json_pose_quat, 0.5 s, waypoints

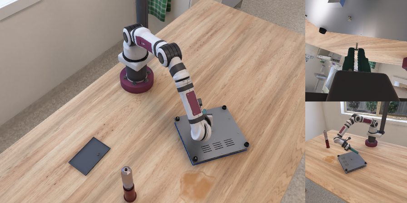R 388 -22 88, -33 75 -57, -83 -52 -20, 6. Camera 638 -694 986, -39 50 -77, 78 62 1
{"arm": {"position": [0.388, -0.022, 0.088], "rotation": [0.297, -0.798, 0.388, 0.353], "gripper": 0.006}}

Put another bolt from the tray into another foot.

{"arm": {"position": [0.437, 0.080, 0.086], "rotation": [0.335, -0.682, 0.460, 0.459], "gripper": 0.000}}
